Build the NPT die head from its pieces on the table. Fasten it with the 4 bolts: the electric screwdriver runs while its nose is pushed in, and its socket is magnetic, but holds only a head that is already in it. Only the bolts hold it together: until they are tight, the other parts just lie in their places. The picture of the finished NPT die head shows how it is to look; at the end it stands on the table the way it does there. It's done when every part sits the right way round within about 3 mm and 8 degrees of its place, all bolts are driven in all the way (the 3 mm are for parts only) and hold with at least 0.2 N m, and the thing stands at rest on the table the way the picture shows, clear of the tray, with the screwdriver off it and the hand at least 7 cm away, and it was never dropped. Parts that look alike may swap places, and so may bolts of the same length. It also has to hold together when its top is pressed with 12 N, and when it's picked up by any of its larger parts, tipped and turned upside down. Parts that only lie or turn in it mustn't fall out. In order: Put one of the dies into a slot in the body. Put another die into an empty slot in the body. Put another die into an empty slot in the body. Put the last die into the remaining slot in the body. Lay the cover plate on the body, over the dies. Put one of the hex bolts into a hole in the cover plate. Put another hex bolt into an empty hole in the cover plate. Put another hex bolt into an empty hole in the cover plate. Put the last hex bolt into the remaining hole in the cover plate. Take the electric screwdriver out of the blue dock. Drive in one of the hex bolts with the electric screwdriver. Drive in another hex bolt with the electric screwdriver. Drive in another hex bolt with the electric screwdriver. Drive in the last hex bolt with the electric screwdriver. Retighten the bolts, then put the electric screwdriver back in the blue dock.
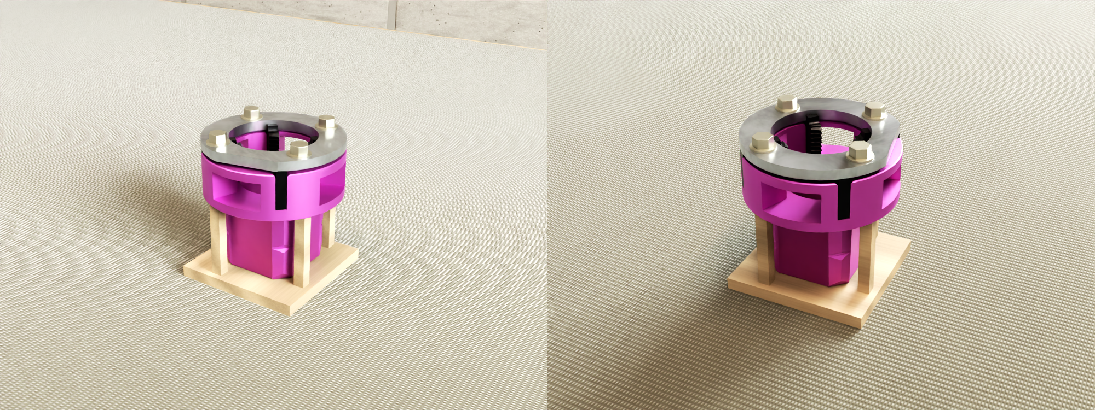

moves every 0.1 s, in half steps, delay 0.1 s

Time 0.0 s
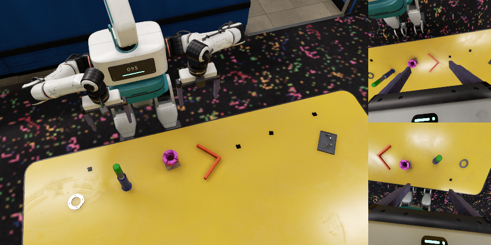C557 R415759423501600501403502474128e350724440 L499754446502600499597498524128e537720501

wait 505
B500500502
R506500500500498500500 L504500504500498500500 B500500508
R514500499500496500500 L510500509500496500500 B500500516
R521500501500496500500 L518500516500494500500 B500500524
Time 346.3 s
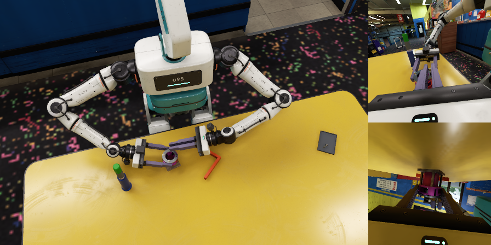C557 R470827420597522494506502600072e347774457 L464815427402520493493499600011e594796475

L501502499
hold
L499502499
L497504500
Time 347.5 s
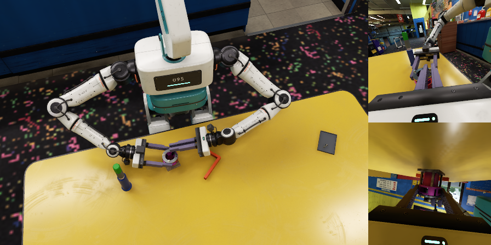C557 R470827420597522494506502600072e347774457 L464817427402520493493499600011e593797475

L500508500
L501506501
hold
hold
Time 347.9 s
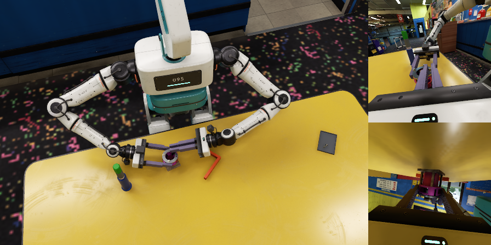C557 R470827420597522494506502600072e347774457 L464819427402520493493499600011e593798476

hold
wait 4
L500502500500500500515
L500502500500500500507
L500500500
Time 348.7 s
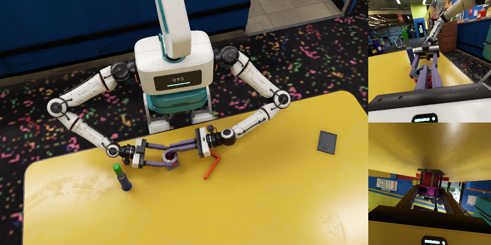C557 R470827420597522494506502600072e347774457 L464819427402520493492499600014e593798476

hold
hold
hold
hold
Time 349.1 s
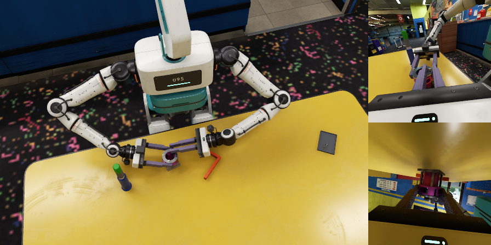C557 R470827420597522494506502600072e347774457 L464819427402520493492499600018e593798476

hold
hold
hold
hold
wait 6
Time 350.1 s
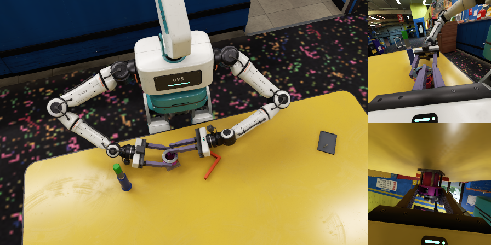C557 R470827420597522494506502600072e347774457 L464819427402520493492499600018e593798476

hold
hold
hold
hold
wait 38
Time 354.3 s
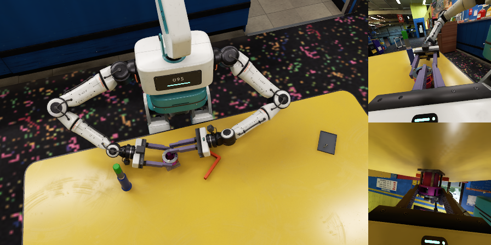C557 R470827420597522494506502600072e347774457 L464819427402520493492499600018e593798476

hold
hold
hold
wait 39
L504498501
